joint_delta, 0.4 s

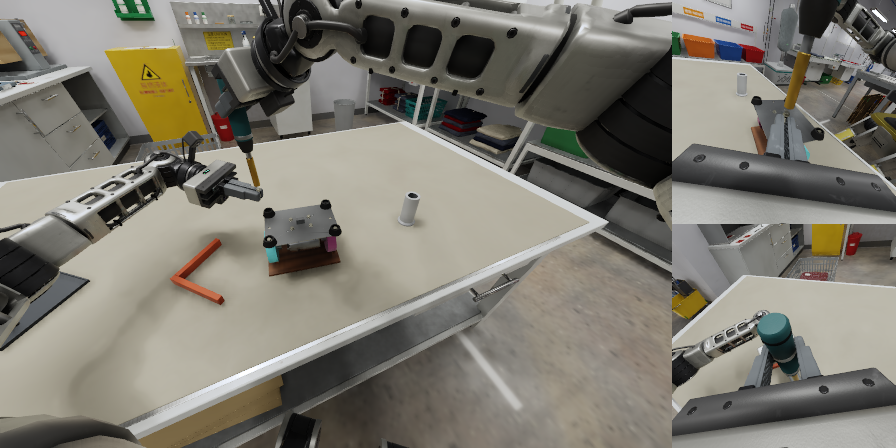R joints 107 -5 -85 71 -86 39 12, 473 267 325, 30 81 -50, 94 -34 0, 30. L joints 46 58 -41 69 -33 89 -89, 472 274 154, 0 -99 -16, -100 0 0, 3. Torso joints 304. Base. Head 13 42. Camera 122 19 424, 73 17 -67, 22 -98 0

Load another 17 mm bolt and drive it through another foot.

R501501500501500500501491 L500502501505500497503497 B500500500 E500500
